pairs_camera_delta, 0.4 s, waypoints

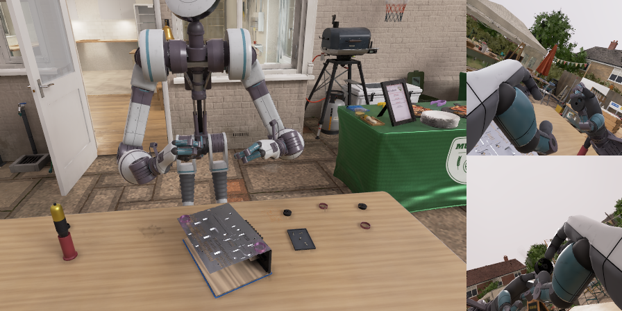R -101 -19 1043, 99 -6 12, 9 -35 -93, 14, tips 24 34 133, 26 82 135, 9 55 79. L 4 8 1068, -94 33 2, 1 -2 100, 28, tips 24 -24 133, 25 -92 135, 9 -55 93. Base. Camera 782, -1 -91 -42

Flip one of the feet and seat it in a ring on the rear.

R: position x=+0 y=+0 z=+0 grip=-14 thumb thumb_x=+1 thumb_y=+7 thumb_z=-2 index index_x=+1 index_y=-6 index_z=-2 middle middle_x=+0 middle_y=+0 middle_z=+0 | L: position x=-70 y=-15 z=-18 rotation rx=-2.4 ry=-7.4 rz=+15.7 grip=+1 thumb thumb_x=+0 thumb_y=+1 thumb_z=-1 index index_x=+0 index_y=+0 index_z=+0 middle middle_x=+0 middle_y=+0 middle_z=+0 | base forward=+0 left=+0 turn_left=+0.0
